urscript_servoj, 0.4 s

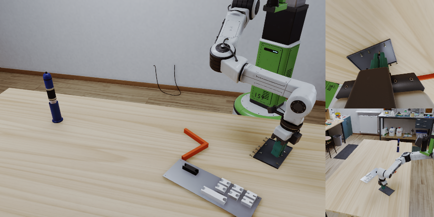R joints -18 71 -94 84 71 -92 17, 680 453 36, 3 -13 -99, 100 -7 4, 6. Torso joints 390. Base. Camera 1517 776 721, -56 -64 -53, -75 66 0
servoj([-0.3063, 1.2318, -1.6439, 1.4689, 1.2362, -1.5978, 0.3029])
rq_move(239)
set_torso([0.390])
set_base([0.000, 0.000, 0.0000])

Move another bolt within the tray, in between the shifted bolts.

servoj([-0.3632, 1.2610, -1.6995, 1.4039, 1.2635, -1.5724, -0.0688])
rq_move(238)
